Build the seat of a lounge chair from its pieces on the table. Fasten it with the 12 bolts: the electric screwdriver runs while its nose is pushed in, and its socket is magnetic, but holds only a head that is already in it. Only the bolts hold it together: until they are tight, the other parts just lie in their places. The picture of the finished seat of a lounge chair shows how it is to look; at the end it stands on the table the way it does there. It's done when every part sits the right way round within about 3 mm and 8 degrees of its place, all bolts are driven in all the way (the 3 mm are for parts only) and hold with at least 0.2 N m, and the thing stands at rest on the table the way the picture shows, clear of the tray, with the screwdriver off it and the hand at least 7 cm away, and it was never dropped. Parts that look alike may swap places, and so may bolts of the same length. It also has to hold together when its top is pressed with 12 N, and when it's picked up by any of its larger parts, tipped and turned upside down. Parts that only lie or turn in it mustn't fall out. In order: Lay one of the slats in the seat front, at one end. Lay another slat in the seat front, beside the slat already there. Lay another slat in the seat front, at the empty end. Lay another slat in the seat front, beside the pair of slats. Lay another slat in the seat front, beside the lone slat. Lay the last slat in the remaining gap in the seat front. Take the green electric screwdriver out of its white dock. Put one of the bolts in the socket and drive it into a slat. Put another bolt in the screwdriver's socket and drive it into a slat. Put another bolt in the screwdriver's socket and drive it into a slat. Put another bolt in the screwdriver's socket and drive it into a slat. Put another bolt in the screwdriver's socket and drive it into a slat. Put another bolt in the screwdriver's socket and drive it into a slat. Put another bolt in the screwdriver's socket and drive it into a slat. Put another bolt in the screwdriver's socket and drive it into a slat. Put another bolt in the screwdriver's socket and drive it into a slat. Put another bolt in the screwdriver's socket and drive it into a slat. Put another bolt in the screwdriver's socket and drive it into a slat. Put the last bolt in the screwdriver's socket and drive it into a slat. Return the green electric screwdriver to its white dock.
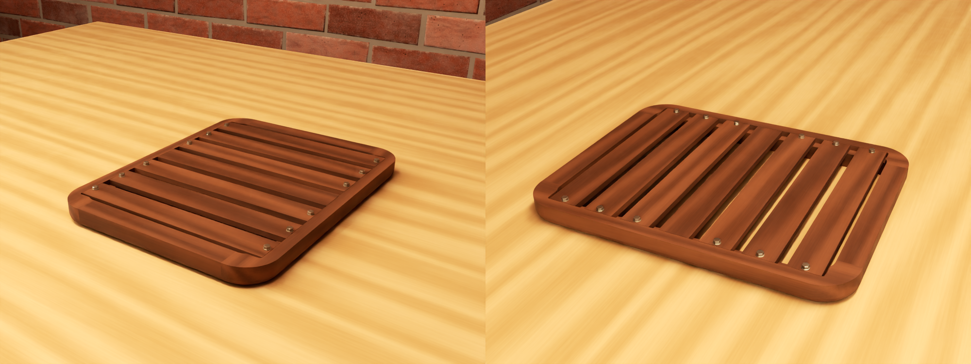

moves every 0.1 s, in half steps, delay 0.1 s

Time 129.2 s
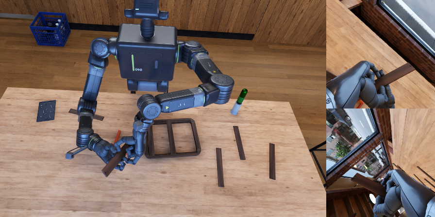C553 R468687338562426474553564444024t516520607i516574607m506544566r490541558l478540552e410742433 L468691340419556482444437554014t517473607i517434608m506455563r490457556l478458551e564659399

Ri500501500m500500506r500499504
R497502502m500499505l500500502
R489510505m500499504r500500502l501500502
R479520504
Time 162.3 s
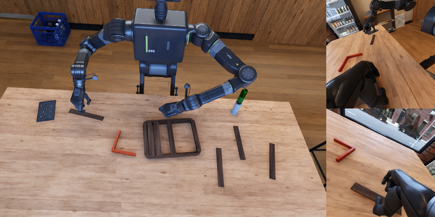C553 R405763446519598494476498403023t516521606i517574607m506543574r490540566l479539559e395730549 L522762447496594533600501510021t517478606i517428608m506456574r490460566l479461559e617699458

R501558497
R501550497
R502538499
R500526500
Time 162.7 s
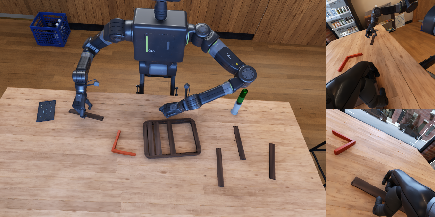C553 R405773446519598494476499403023t516521606i517574607m506543574r490540566l479539559e397732549 L522762447496594533600501510021t517478606i517428608m506456574r490460566l479461559e617699458

R502520499
R500516500
R502512499
R502508499
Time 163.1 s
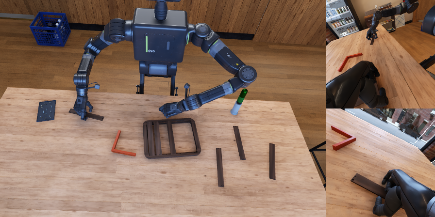C553 R405778446519598494476498403023t516521606i517574607m506543574r490540566l479539559e399733549 L522762447496594533600501510021t517478606i517428608m506456574r490460566l479461559e617699458

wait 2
Rt501502501i500497501
Rt500501501i500499500
Rt500504500i500496499m500500498r500501498l500500499
R500504500t501507499i501494498m500500497r500500497l500500497
Rm500500497r500500497
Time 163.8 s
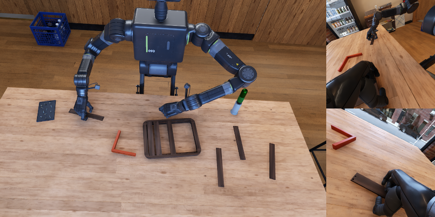C553 R405778446519598494476498403020t517522606i517570607m506543573r490541565l479539559e399733549 L522762447496594532600501510021t517478606i517428608m506456574r490460566l479461559e617699458

Rt500506499i500496499m500500497r500500497l501500497
Rt500504500m500500497r500500497
Rt500504500i500497500m500500497r500500497l500501498
Rt500505499i500496499m500500497r500500497l500500498
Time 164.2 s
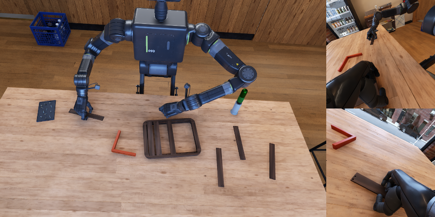C553 R405778446519598494476498403013t517527605i517567606m506543569r490540561l480539555e399733549 L522762447496594532600501510021t517478606i517428608m506456574r490460566l479461559e617699458

Ri501495499m500500497l500500498
Rt501506499m500500497r500501497l500501498
Rm500500497
Rt500506499m500501498l500501499
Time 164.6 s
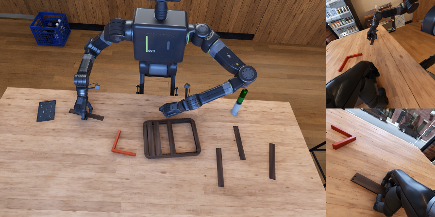C553 R405778446519598494476498403013t517527606i518567607m506543566r490540558l479540553e399733549 L522762447496594532600501510021t517478606i517428608m506456574r490460566l479461559e617699458

Rm500501498r500501499l500501499
Rm500501499
Rr500501499
Rr500501499
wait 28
Rt500506498
hold
hold
hold
hold
hold
hold
hold
R502490499 L498490494501496502500t500503500i500497500
R502466499 L494472487505486504500
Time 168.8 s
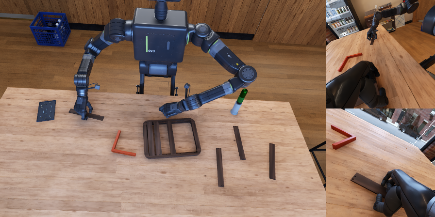C553 R405778446519598494476498403013t518527606i518567607m506545563r490543556l479541551e399733549 L522762447496594533600501510021t517478606i517428608m506456574r490460566l479461559e617699458

R502436496502500499500i501494498 L487450477510474508500
R503412493501500494500 L477438465517460511500
R509404485503500486500 L470432455520452513500
R520406472507500471500 L465432451522448515500
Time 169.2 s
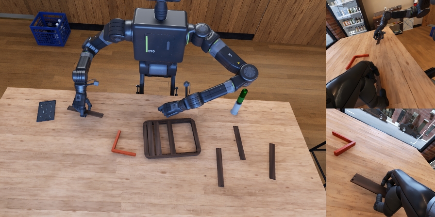C553 R405765445521598494476499403013t517527606i518567607m506545563r490543556l479541551e394729547 L518752442484591538595504530025t517481606i517425608m506456574r490460566l479461559e618696458

R531416460511500459500 L464432452520446516500e504476495
R535424455513502451500 L460432454520446516500
R538432456514502445500 L459434455522446515500
R541436457513502444500 L458434458522446515500
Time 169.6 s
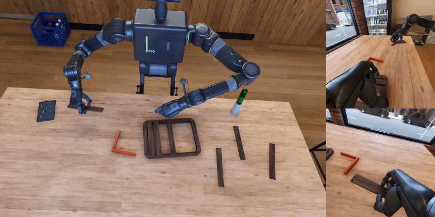C553 R411749438547588500477513404013t517527606i518567607m506545563r490543556l479541551e386727533 L509738433461583540578506563025t517481606i517425608m506456574r490460566l479461559e618691457

R543444455513500444500 L460436461522446515500
R544448454512502442500 L460436461522444515500
R545450452513502444500 L460436461522444515500
R546452450513502444500 L460434461522444515500
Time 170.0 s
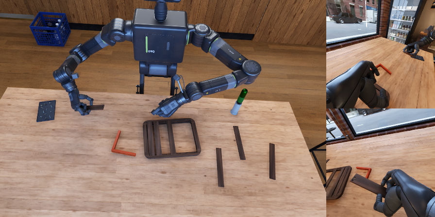C553 R420737429578563507484529406013t517527606i518567607m506545563r490543556l479541551e384728520 L499725424440573533549501587025t517481606i517425608m506456574r490460566l479461559e615687453

R546452453513502444500 L460432461520446516500
R545452456513502444500 L463434458521446517500
R546450458513502444500 L463434458521444517500
R550448455513502444500 L460434457523444516500e438498457
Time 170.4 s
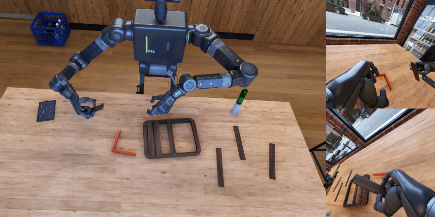C553 R429726420595528510497542409013t517528606i518567607m506545563r490543556l479541551e389733509 L490711415424562518516491598025t517481606i517425608m506456574r490460566l479461559e608689447

R551448454513502444500 L455434460522444515500
R552450452513502444500 L453432461522444515500
R553454453513502444500 L453434461520446516500
R556454454513502444500 L450438461520446516500
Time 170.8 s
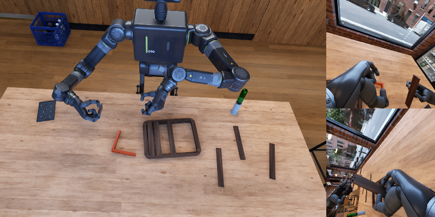C553 R437716411599494510512547413013t517528606i518567607m506545563r490543556l479541551e395737501 L482700407416554499484478596025t517481606i517425608m506456574r490460566l479461559e597687440

R560450456513502444500 L443454463519450514500e392470463
R557448460513502444500 L430480467517458511500
R556446461513502444500 L430502474510470508500
R555448459513502444500 L449516483505484504500
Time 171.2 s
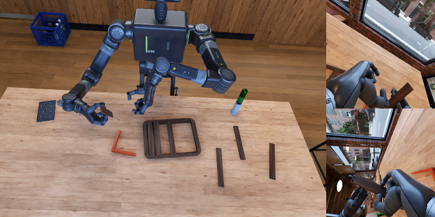C553 R448704401587451507532546417013t517528606i518567607m506545563r490543556l479541551e411745491 L468691397416548475455463581025t517481606i517425608m506456574r490460566l479461559e571682432

R550452460512502449500 L471516493
R541462468511502459500 L491510497
R527474480509502473500t501506498 L498504501
L498502501
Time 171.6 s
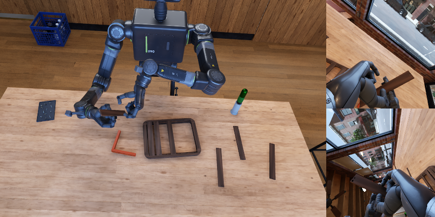C553 R455696394569428502544540420013t517528606i518567607m506545563r490543556l479541551e422749486 L462694394416547472452461578025t517481606i517425608m506456574r490460566l479461559e567684432

R503494501
hold
R502498503500500500500
R504498502
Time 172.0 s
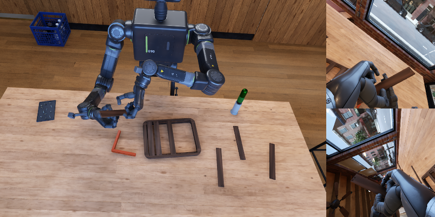C553 R456695392565424500546539420013t518528606i518567607m506545563r490543556l479541551e424749486 L461694394416547472452461579025t517481606i517425608m506456574r490460566l479461559e566684432

hold
hold
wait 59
L498500501
L491506501498498504500
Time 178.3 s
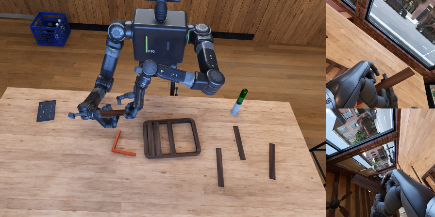C553 R456695392565424500546539420013t518528606i518567607m506545563r490543556l479541551e424749486 L461694394416547472452461579025t517481606i517425608m506456574r490460566l479461559e566684432

L483512499496498505500
L480514499496496508500e486510500
L482514498
L484510498498498504500
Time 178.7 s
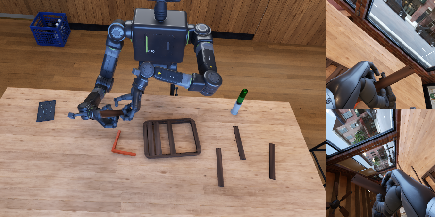C553 R456695392565424500546539420013t518528606i518567607m506545563r490543556l479541551e424749486 L457697393415543469452461578025t517481606i517425608m506456574r490460566l479461559e563686432

L489508498
L493506500
L496504501
hold
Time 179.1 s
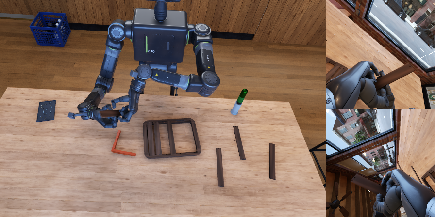C553 R456695392565424500546539420013t518528606i518567607m506545563r490543556l479541551e424749486 L455699393415543469452461578025t517481606i517425608m506456574r490460566l479461559e561687432

hold
L502498503t500499500i500502500
Lt500495500i500505500
hold
hold
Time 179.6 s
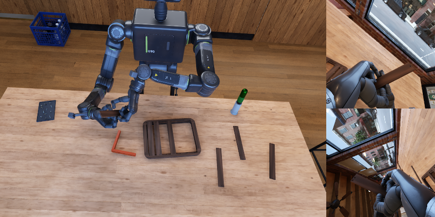C553 R456695392565424500546539420013t518528606i518567607m506545563r490543556l479541551e424749486 L455699393415543469452461578021t517478606i517429608m506456574r490460566l479461559e561688432

hold
Lt500502500
Lt500500499i501503499r500500499l500500499
Lt500497499i501505498m500500497r500500497l500500497
Lt500496499i501505498
Li500503500m500500497r500500497l501500497
Li500502500m500500497r500500497
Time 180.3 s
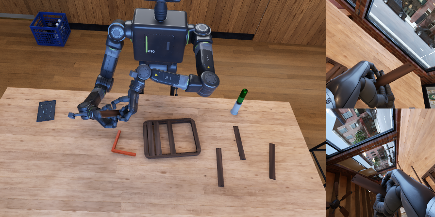C553 R456695392565424500546539420013t518527606i518566607m506545563r490543556l479541551e424749486 L455699393415543469452461578014t517474605i518434606m506456571r490460563l479460557e561688432

Lt500497499i500504499m500500497l500500498
Lt501496499i501506499m500500497r500500497l500500498
Lt501495499i501507498m500500497l500500498
Lm500500497r500499497l500499498
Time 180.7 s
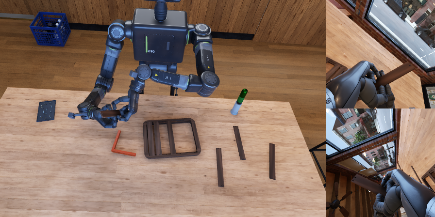C553 R456695392565424500546539420013t518527606i518566607m506545563r490543556l479541551e424749486 L455699393415543469452461578013t517473606i517434607m506456567r490460560l479460554e561688432

Lt500495498m500500497
Lr500499498l500499499
Rt499507497 Lm500499498r500499498l500499499
Ll500499499
Lr500499499
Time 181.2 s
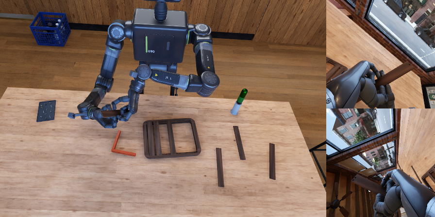C553 R456695392565424500546539421013t518527606i518566607m506545563r490543556l479541551e424749486 L455699393415543469452461578014t517473607i517434608m506456564r490459557l479459552e561688432

Lr500498499
hold
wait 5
Lt500496499i501506498
Lt500499499i500502499
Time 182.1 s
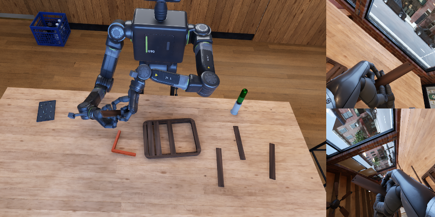C553 R456695392565424500546539421013t518527606i518566607m506545563r490543556l479541551e424749486 L455699393415543469452461578014t517473607i517434608m506455563r490457556l478458551e561688432

Lt500501500i500499500
Lt500502500
Lt500503500i500498500
Li500498500
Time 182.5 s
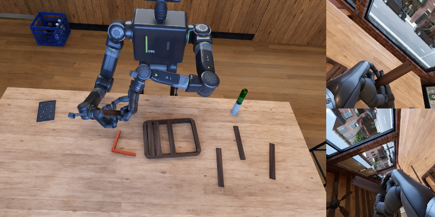C553 R456695392565424500546539420013t517528606i518566607m506545563r490543556l479541551e424749486 L455699393415543469452461578016t517475606i517433608m506455563r490457556l478458551e561688432

hold
L501498502
L500500500i500499500m500500501
Lm500501504r500501502l500502502
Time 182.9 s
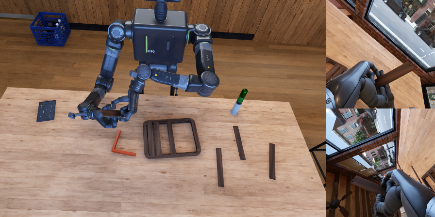C553 R456695392565424500546539420013t517528606i518567607m506545563r490543556l479541551e424749486 L455699393415543469452461578018t517476606i517431608m506455563r490457556l478458551e561688432

Lm500501505
Lm500500506r500503504l501503503
Lt500495500i500505500m500500508r500502509l501501507
hold
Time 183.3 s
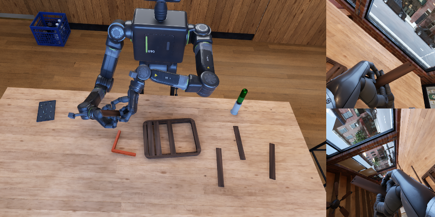C553 R456695392565424500546539420013t517528606i518567607m506545563r490543556l479541551e424749486 L455699393415543469452461578017t517475606i517432608m506456571r490460561l479462556e561688432

Li500505500
Lt500501499i500501499
Lt500499499i500503498m500500499r500500499l500500499
Lt501496498i501505497m500500497r500500497l500500497
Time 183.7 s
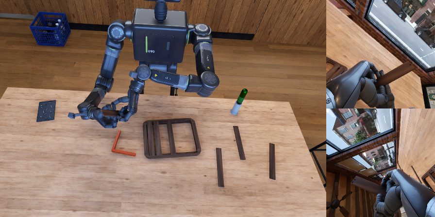C553 R456695392565424500546539420013t517528606i518567607m506545563r490543556l479541551e424749486 L455699393415543469452461578014t517474606i517434608m506456574r490460566l479461559e561688432

Lt501495499i501506498
Lt501494498i501507498m500500497r500500497l501500497
Lm500500497r500500497
Lm500500497r500500497l501499498
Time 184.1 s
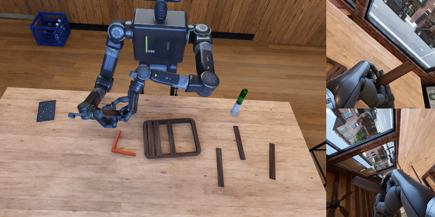C553 R456695392565424500546539420013t517528606i518567607m506545563r490543556l479541551e424749486 L455699393415543469452461578013t517473606i517434608m507456569r490460561l480461555e561688432

Lm500500497r500500497l500500498
Lm500500497l500500498
Lt500494498m500500497r500499497l500500498
Lm500500497
Lm500500497l500499499
Lm500499498r499499498
Ll500499499
Lm500499499r500499499
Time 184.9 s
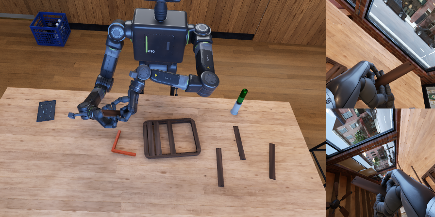C553 R456695392565424500546539420013t517528606i518567607m506545563r490543556l479541551e424749486 L455699393415543469452461578014t517473607i517434608m507456563r490458557l479460552e561688432

Lr500499499l500499499
hold
hold
Rt501506498
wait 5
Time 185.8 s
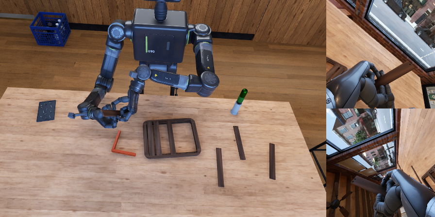C553 R456695392565424500546539420013t518528606i518566607m506545563r490543556l479541551e424749486 L455699393415543469452461578014t517473607i517434608m507455562r490457556l478459551e561688432

Rt500504499i500496499
Rt500501500i500499500
Rt500499500i500501500
Rt500498500i500502500
Rt500497500i500503500
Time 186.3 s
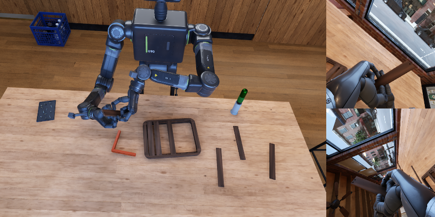C553 R456695392565424500546539420013t517527606i518567607m506545563r490543556l479541551e424749486 L455699393415543469452461578014t517473607i517434608m507455562r490457556l478459551e561688432

Rt500497500i500503500
Rt499494500i499506500m500499503r500499502l500499502
Rm500499507r500499504l500499503
Rm500498507r500497505l501497504
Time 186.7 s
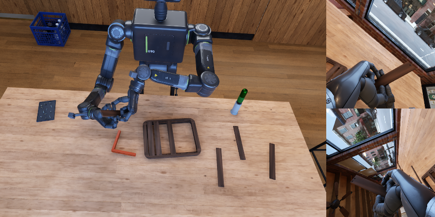C553 R456695392565424500546539420022t517521606i517573608m506544565r490542557l479541552e424749486 L455699393415543469452461578014t517473607i517434608m507455562r490457556l478459551e561688432

Rm500500506r500499506l500499505
R498502501m500500504
R489510498m500501503r500501503l500500503
R476518496r500500502l500500502
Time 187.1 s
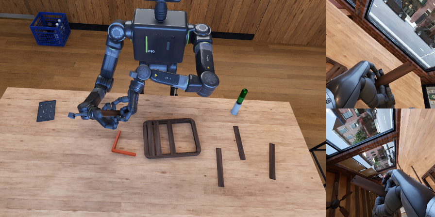C553 R455695392565424500546539421024t517519606i517574608m506543573r490540564l479539558e424749486 L455699393415543469452461578014t517473607i517434608m507455562r490457556l478459551e561688432

R466526496
R466530496m500500501l500500501
R472526497
R482516498
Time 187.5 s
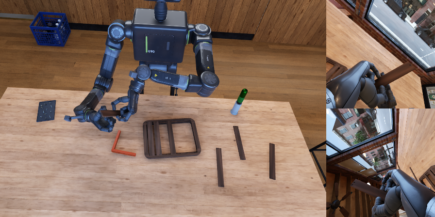C553 R449701391565424500546539421024t517519606i517574608m506544574r490540565l479539559e423749486 L455699393415543469452461578014t517473607i517434608m507455562r490457556l478459551e561688432

R493506500
hold
hold
hold
hold
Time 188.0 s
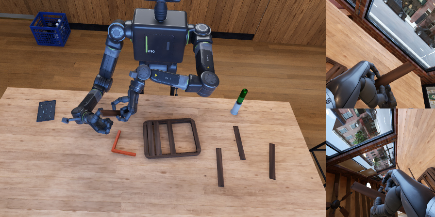C553 R447703391565424500546539420024t517519606i517574608m506544574r490540566l479539560e423749486 L455699393415543469452461578014t517473607i517434608m507455562r490457556l478459551e561688432

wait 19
L506498501
L525506502502496496500
L549516502504490492500
L575526501508486490500e543502503
L588534500510484489500
